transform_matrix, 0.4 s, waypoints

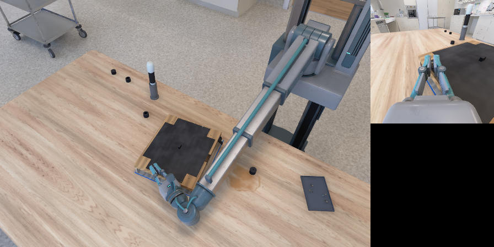R 828 -251 89, -31 -95 -2, -95 31 2, 6. Base. Camera 1217 200 1032, -52 -40 -76, -59 81 -2
matrix: 0.010 -0.949 -0.314 0.828 -0.025 0.314 -0.949 -0.251 1.000 0.017 -0.020 0.089; gripper: 0.006
base: 0.000 0.000 0.000

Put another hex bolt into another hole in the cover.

matrix: 0.006 -0.949 -0.314 0.828 -0.016 0.314 -0.949 -0.251 1.000 0.011 -0.013 0.083; gripper: 0.000
base: 0.000 -0.001 0.000
